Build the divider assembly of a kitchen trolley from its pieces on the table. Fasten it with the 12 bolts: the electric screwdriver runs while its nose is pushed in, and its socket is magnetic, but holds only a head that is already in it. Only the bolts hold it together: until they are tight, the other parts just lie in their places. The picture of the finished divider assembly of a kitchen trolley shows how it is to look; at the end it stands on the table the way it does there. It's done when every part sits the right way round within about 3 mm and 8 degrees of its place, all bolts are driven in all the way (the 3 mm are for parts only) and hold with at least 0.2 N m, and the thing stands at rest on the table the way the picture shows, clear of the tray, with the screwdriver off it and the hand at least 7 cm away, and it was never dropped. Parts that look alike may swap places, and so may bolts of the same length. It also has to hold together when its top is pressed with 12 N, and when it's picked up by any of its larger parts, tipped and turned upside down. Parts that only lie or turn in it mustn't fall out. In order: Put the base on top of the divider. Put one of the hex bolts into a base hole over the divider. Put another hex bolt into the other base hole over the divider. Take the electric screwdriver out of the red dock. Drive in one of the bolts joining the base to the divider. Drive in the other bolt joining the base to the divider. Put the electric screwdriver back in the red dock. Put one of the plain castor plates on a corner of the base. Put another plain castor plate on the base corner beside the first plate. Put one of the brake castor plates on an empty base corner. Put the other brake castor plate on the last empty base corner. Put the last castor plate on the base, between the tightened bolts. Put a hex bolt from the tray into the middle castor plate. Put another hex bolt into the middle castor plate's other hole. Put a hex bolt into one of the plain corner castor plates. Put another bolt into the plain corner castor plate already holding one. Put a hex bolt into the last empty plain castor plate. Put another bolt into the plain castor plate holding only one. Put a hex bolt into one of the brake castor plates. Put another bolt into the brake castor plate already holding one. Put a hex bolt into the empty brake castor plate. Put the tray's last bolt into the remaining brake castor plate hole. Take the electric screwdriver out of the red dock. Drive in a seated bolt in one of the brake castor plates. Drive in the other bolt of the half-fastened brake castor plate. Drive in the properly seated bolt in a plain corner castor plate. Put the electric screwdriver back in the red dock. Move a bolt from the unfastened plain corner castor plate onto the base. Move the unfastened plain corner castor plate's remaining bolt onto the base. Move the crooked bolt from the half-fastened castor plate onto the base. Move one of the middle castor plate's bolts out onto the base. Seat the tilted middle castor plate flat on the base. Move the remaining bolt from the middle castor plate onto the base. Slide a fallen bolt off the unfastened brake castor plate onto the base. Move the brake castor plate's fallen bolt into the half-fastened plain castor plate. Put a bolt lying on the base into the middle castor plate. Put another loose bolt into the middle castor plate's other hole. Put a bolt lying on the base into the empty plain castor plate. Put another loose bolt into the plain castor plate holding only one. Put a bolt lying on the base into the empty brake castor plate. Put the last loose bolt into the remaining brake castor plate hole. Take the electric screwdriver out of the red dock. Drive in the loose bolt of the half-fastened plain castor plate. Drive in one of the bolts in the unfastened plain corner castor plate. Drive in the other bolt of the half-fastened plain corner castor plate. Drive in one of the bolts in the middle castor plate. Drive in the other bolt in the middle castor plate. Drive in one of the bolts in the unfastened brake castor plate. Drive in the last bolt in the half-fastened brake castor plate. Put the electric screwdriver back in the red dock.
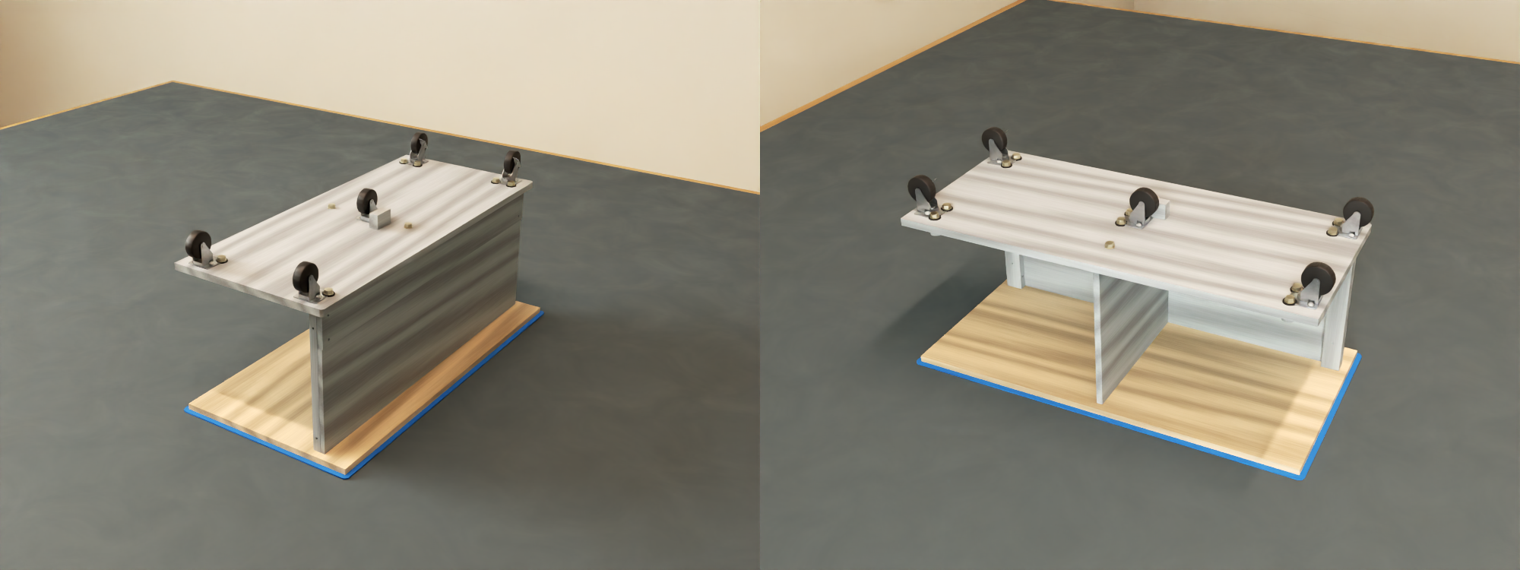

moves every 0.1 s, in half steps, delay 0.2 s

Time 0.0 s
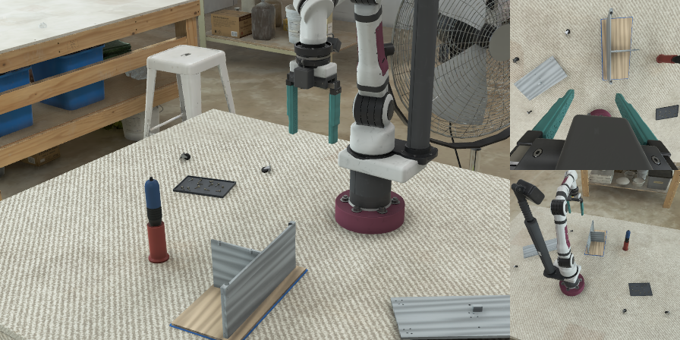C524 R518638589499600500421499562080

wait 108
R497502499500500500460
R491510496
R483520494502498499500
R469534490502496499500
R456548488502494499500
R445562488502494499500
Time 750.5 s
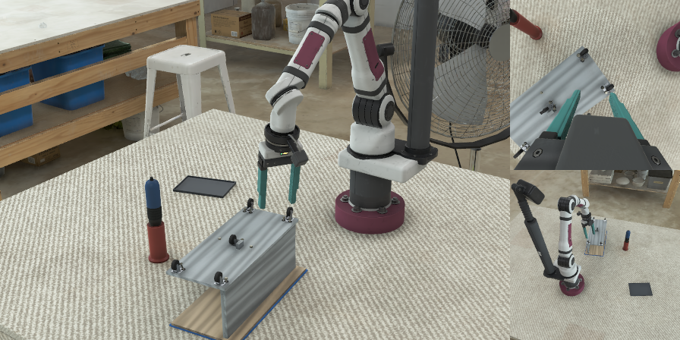C524 R499680607492598517593502537063

R400496535502430511500
R399498537504430514500
R398498540505430516500
R399498545508432518500
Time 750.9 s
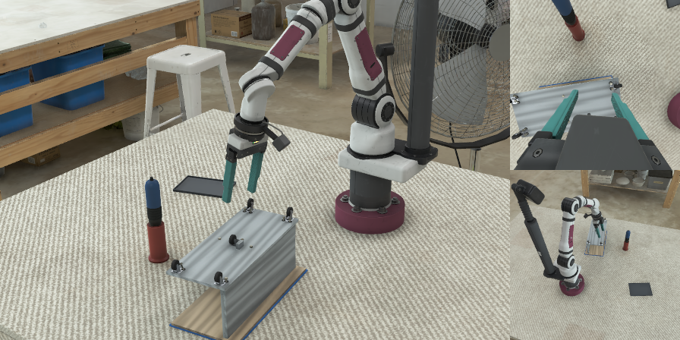C524 R478678613481598508564506576064

R400496546511434519500
R408496544511440519500
R418498543511448519500
R438498536510460517500
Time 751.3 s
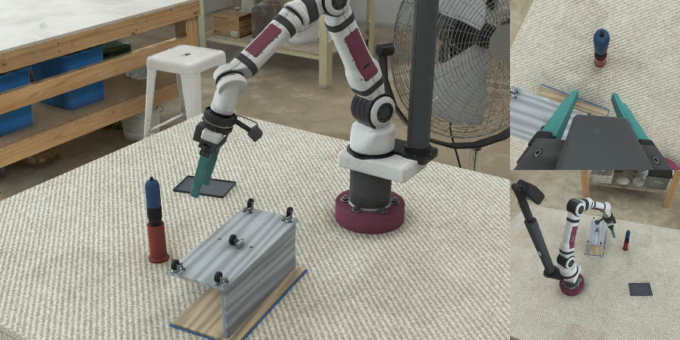C524 R457677621468595500519507598064

R458498527508474514500
R477500516505486509500
R491500505
hold
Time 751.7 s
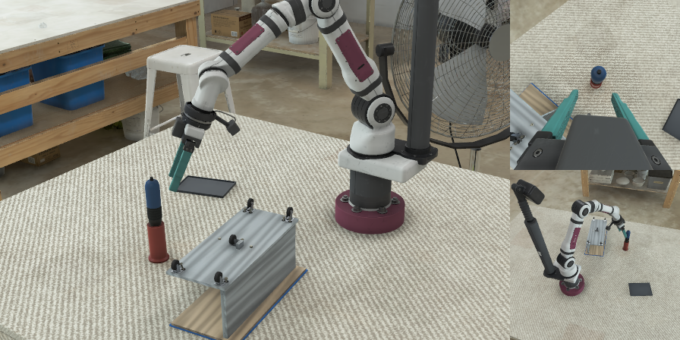C524 R443677628459591494488501599064

hold
hold
hold
hold
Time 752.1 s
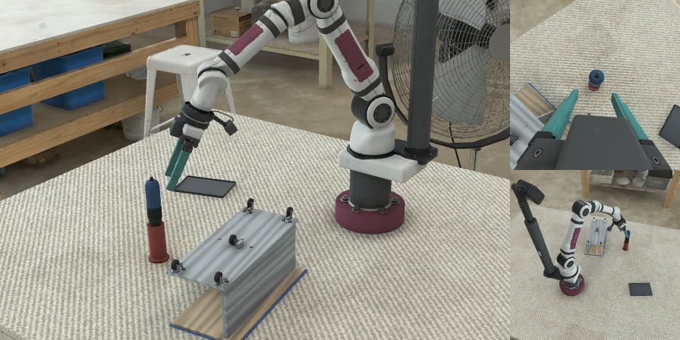C524 R442677629458590494486500599064

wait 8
R497504499
R493512500500500500492
R486524499
R478536499500500500484
R473546497
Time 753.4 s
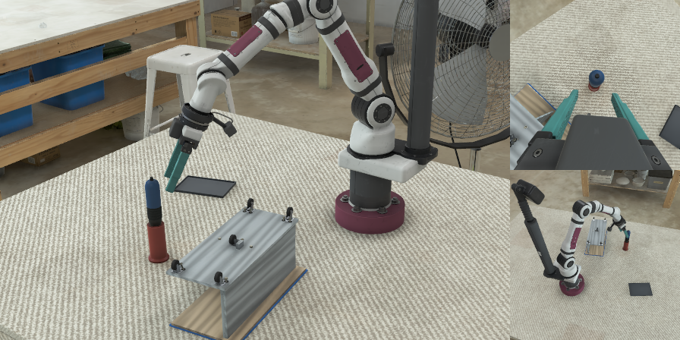C524 R441678629458591494486500599064

R470554496
R470554496
R472552495499500503496
R475542496
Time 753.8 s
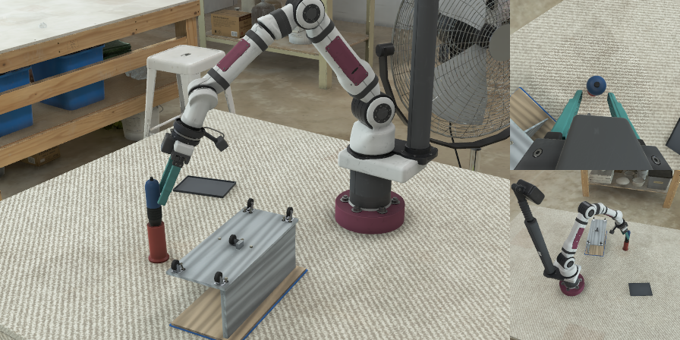C524 R436687628458591495486500599048

R480534498
R487522498500500500500
R493512500
hold
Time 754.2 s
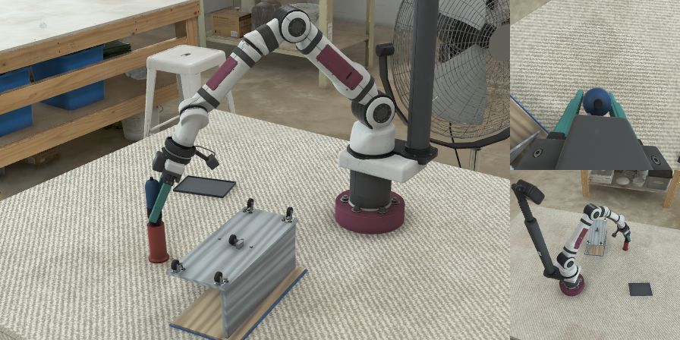C524 R430697627458590494486500599044

hold
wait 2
R500500500500500500460
R500500500500500500460
R500500500500500500460
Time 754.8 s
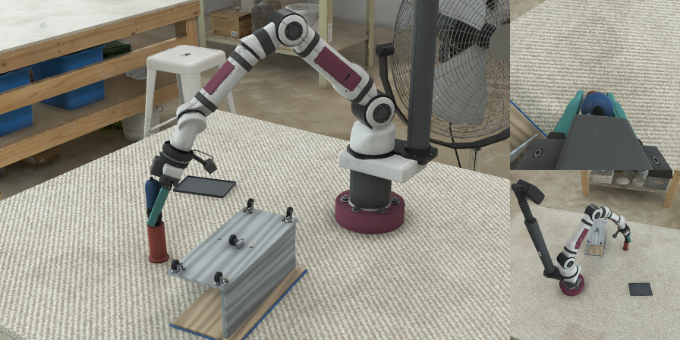C524 R430698627458590494486500599044

hold
R500500500500500500490
R500500500500500500490
R500500500500500500490
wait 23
R500496500
R500490500
R498476501
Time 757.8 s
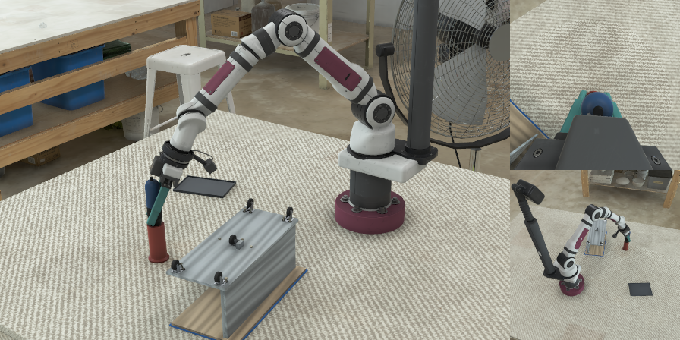C524 R430698627458590494486500599033

R498458501
R500440500
R500426500
R506420499500504500500
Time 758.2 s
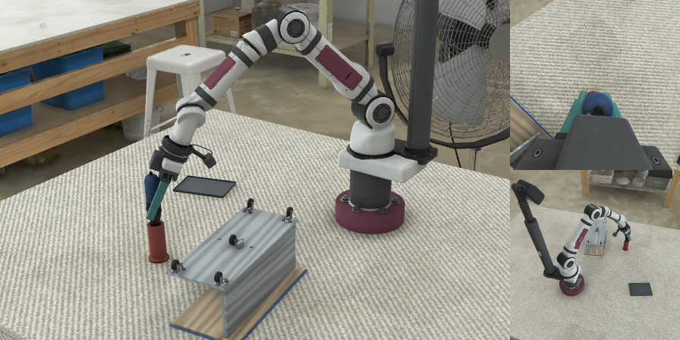C524 R429694627458590494486500599033

R516420495500508500500
R534428492500518500500
R553436488501528497500
R574448488501538497500
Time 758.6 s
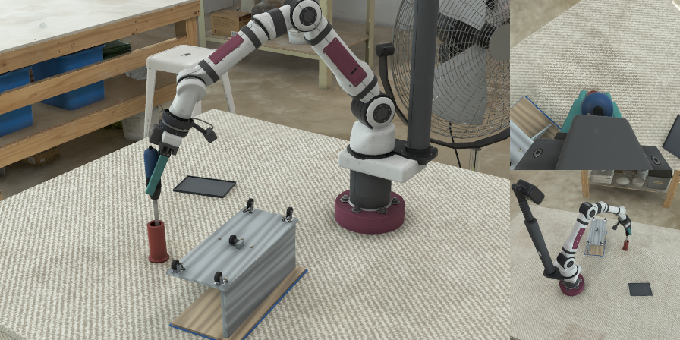C524 R431678627458590495489500599033

R588456488501548497500
R598460490502554499500
R601462490502556499500
R603470494499558498500
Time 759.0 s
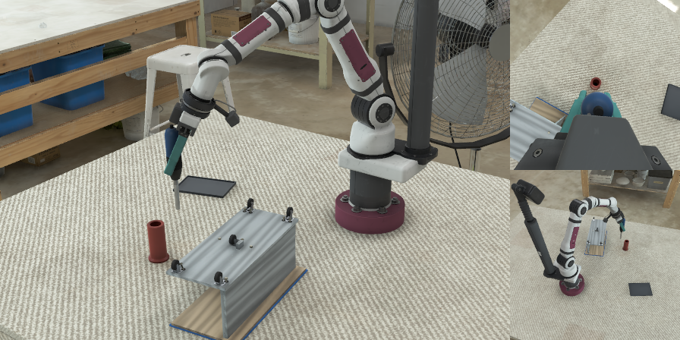C524 R446666625458591506515500599033

R605478497499560498500
R597488500501556497500
R583496500502548499500
R558506501502534499500
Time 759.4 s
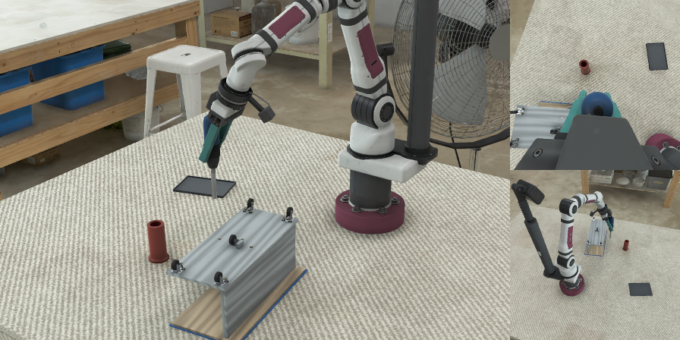C524 R467660624464591522554501584033

R535508501500522500500
R516506500
R507502500
hold
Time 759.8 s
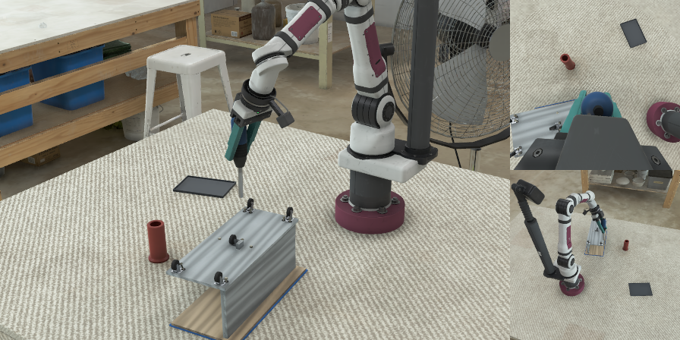C524 R480660625471590531574501567033

hold
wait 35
R502502496501502502500
R504506495502502503500
R507508496502500503500
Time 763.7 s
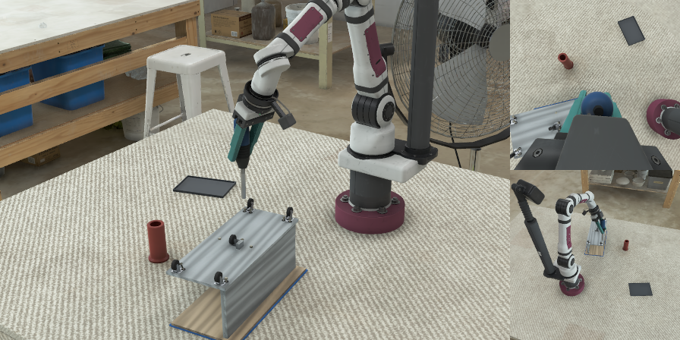C524 R481661625471590531575501566033

R507508496502498503500
R505508497502500503500
R503508498
R503508498501500502500
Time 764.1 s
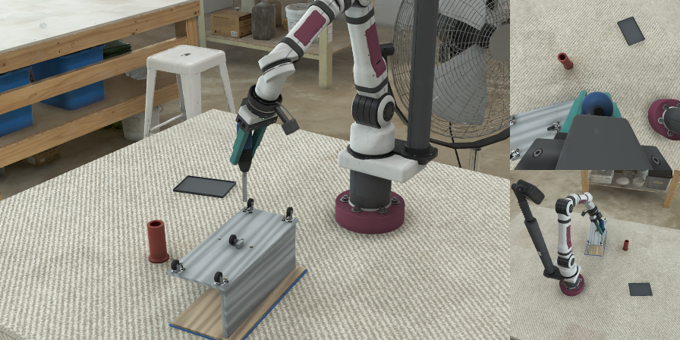C524 R483663624469589533575502566033

R503510498502500503500
R502510499
R502508499501500502500
R502506499
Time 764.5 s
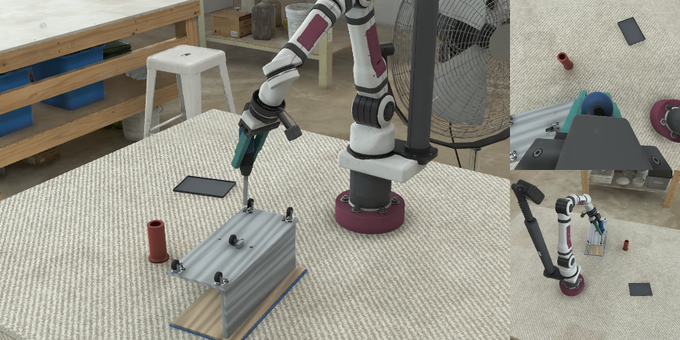C524 R483665624467588534575503566033

R500506500
R500506500
R500504500
R500504500
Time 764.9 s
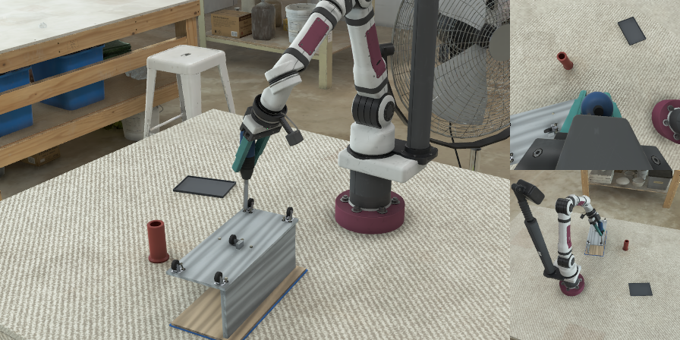C524 R483667623466588534575503566033

R500504500
hold
R498504501
hold
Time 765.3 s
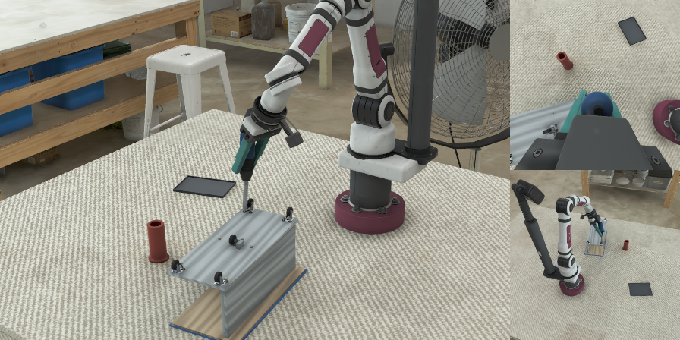C524 R483667623466587535575503566033

R500504500
R500504500
hold
hold
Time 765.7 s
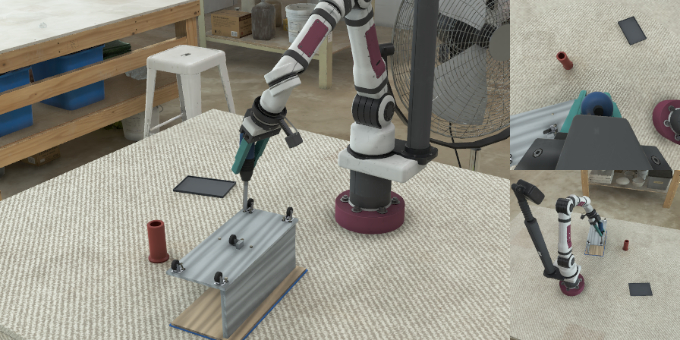C524 R483667623466587535575503566033

R498506501
hold
R497504502498500497500
R497504502
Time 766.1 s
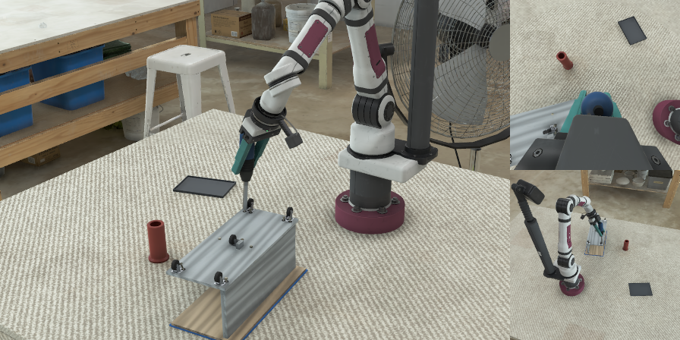C524 R483668623466588535575503566033

R497506502498500497500
R497506502498500497500
R497506502498500497500
hold
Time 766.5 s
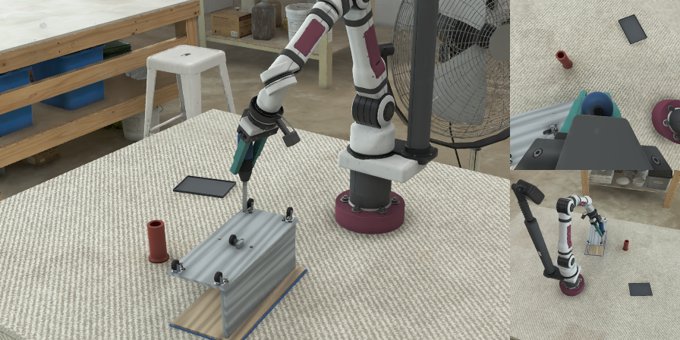C524 R482668624469589534575502566033

R498506501499500498500
R498506501498500497500
R498506501
hold
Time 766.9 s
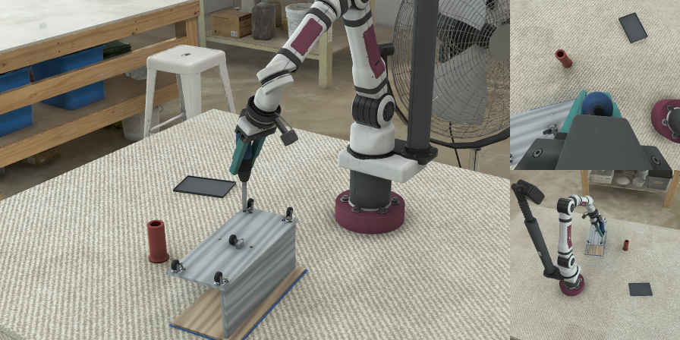C524 R482668624470590533575501566033

hold
hold
hold
R500506500
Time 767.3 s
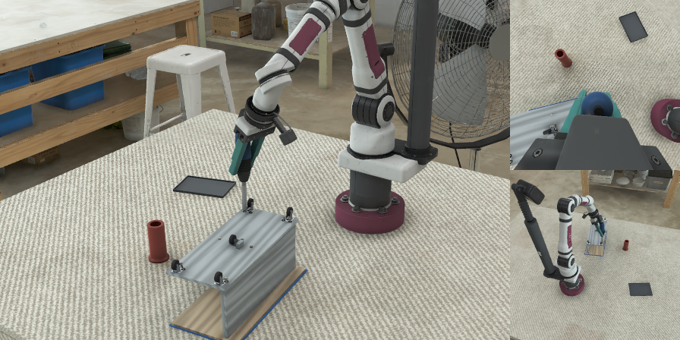C524 R482668624471590533575500566033

hold
hold
hold
R498506501
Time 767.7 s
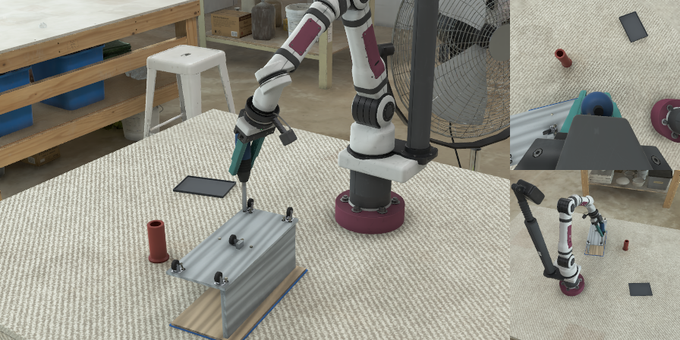C524 R482668624471590533575500566033

hold
hold
R500506500498500501500
hold
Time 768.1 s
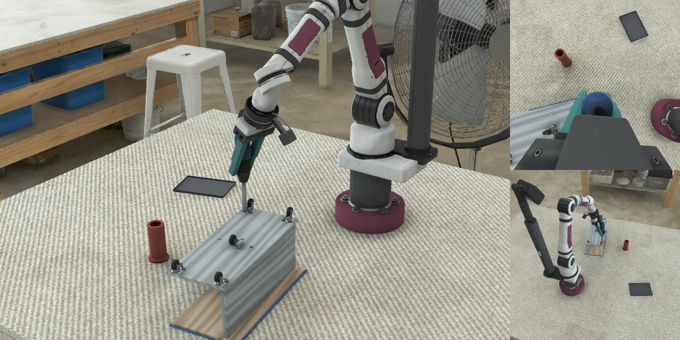C524 R482669624471590532575500566033

hold
hold
hold
hold
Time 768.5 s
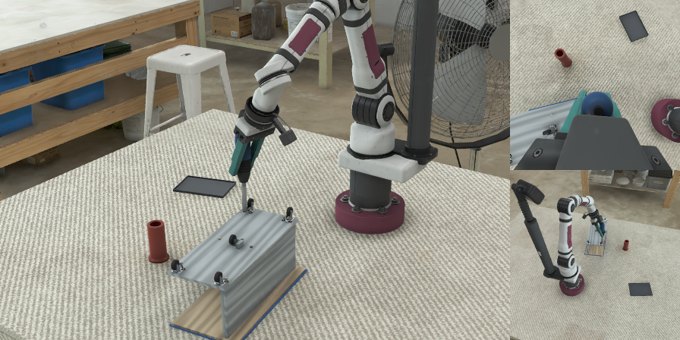C524 R482669624471590532575500566033

hold
hold
R500506500
hold
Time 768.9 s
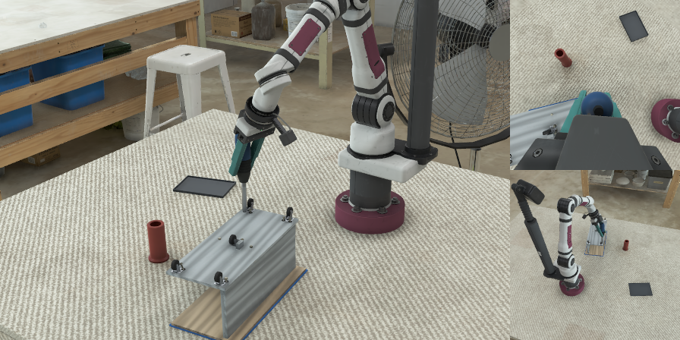C524 R482669624471590532575500566033

R500506500499500498500
hold
hold
hold
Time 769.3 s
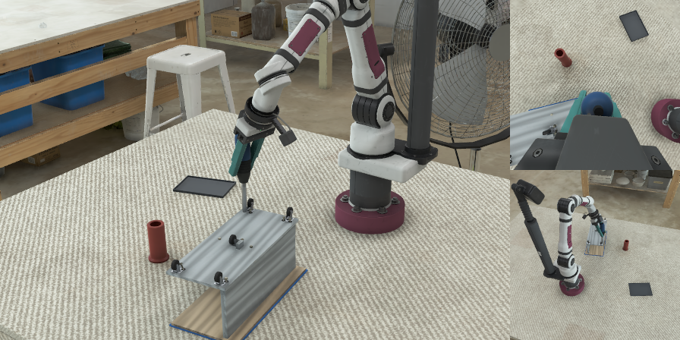C524 R482669624471590532575500566033

R500506500
hold
hold
hold
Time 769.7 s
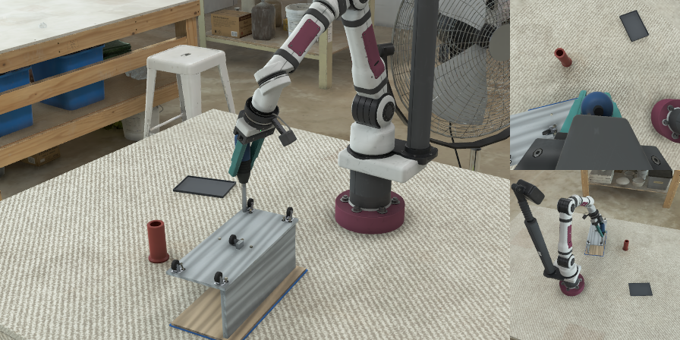C524 R481669624471590532575500566033

hold
hold
R500506500
hold
hold
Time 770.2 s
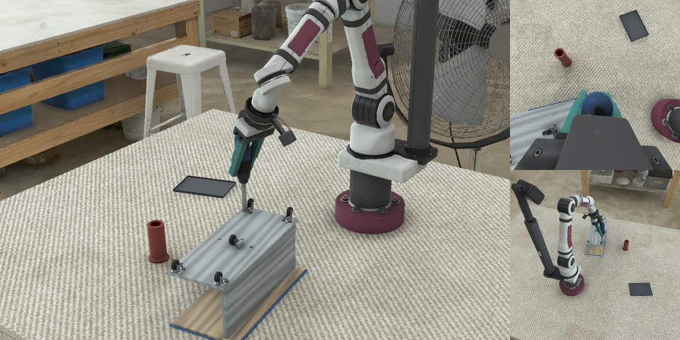C524 R481669624471590532575500566033

hold
R500506500
hold
hold
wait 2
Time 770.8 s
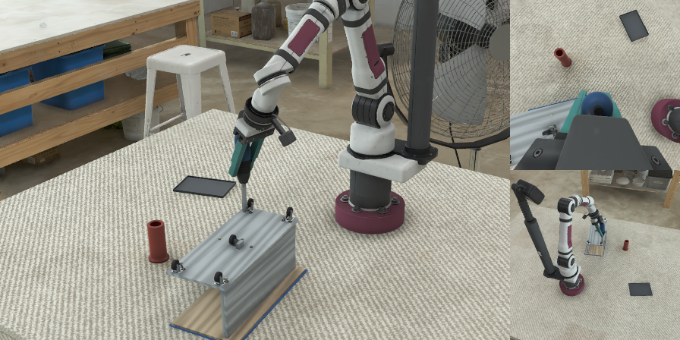C524 R481669624472590532575500566033

hold
hold
hold
hold
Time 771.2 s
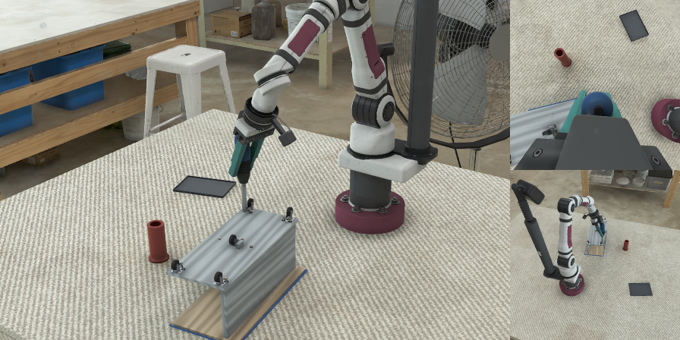C524 R481669624472590532575500566033

hold
hold
hold
hold
